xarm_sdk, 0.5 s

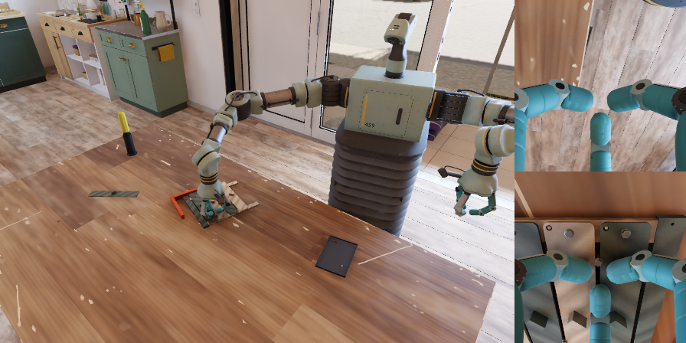R 523 -494 13, -1 0 -100, 46 -89 0, 16, tips 0 -17 132, 13 7 132, -14 8 133. L 369 294 173, 0 0 -100, -88 -47 0, 15, tips 0 15 132, 13 -8 133, -14 -8 133. Base. Camera 1307 92 844, -74 -38 -56, -44 90 -3
right.set_servo_cartesian([522.7, -494.4, 13.0, -179.8, 0.4, 27.6])
right.set_gripper_position(96)
right.move_thumb(0.0, -16.7, 132.3)
right.move_index(13.3, 7.3, 132.3)
right.move_middle(-14.0, 8.1, 132.8)
left.set_servo_cartesian([368.8, 294.4, 173.3, -179.9, -0.3, -62.1])
left.set_gripper_position(89)
left.move_thumb(0.0, 15.3, 132.3)
left.move_index(13.4, -7.6, 132.6)
left.move_middle(-13.7, -7.6, 132.9)
base.move(0.0, 0.0, 0.0)

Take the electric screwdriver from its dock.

right.set_servo_cartesian([521.0, -493.3, 31.2, -179.8, 0.4, 27.5])
right.set_gripper_position(92)
right.move_thumb(0.0, -16.6, 132.3)
right.move_index(13.6, 7.4, 132.2)
right.move_middle(-13.5, 7.5, 132.2)
left.set_servo_cartesian([368.8, 294.4, 173.4, -180.0, -0.4, -62.1])
base.move(-0.1, -0.1, 0.0)
